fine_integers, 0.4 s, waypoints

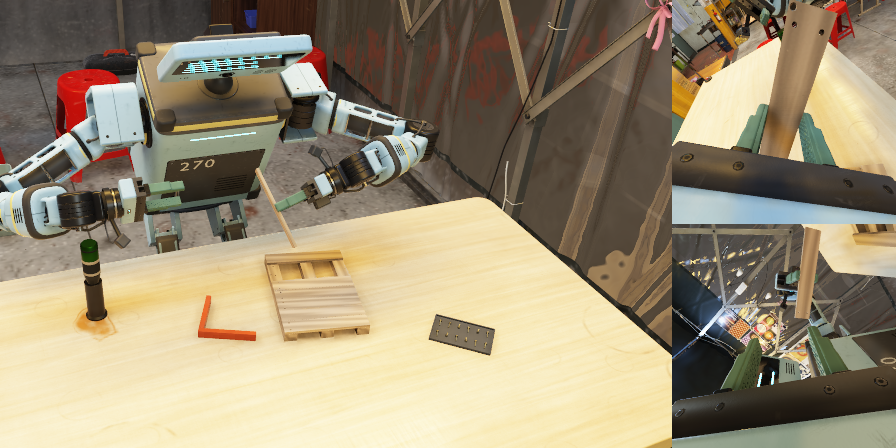R 418 -183 319, 0 100 0, -50 0 -87, 56. L 419 60 245, 0 -94 -34, -77 21 -60, 38. Base. Camera 1783 -512 1150, -74 40 -54, 42 90 9
41813,-18269,31946,-15309,4066,4090,5561,41881,5971,24455,9533,-20201,14205,3759,0,0,0

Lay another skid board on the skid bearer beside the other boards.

41821,-18290,31935,-15306,4069,4089,5560,44015,-2742,27961,6802,-19728,17394,2813,5,-5,0
